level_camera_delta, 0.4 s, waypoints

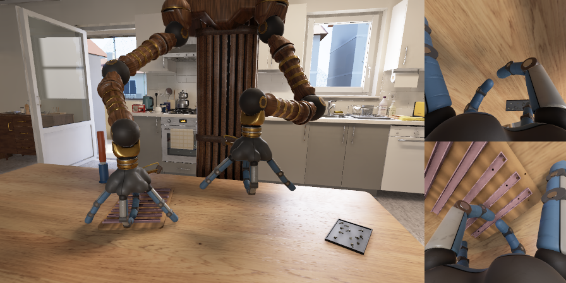R -249 397 688, 0 100 2, 4 2 -100, 10, tips 0 -15 163, 135 0 167, 0 15 163, -132 0 168. L 120 308 722, 0 100 0, -3 0 100, 18, tips 0 19 163, 146 0 157, 0 -19 163, -140 0 163. Base. Camera 408, 0 20 98, 100 -1 0

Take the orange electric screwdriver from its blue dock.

R492458515500500500506t500498500i507500494m500502500r488500491 L586521475500499500487t500493496i493500506m500510494r500500500 B500500500
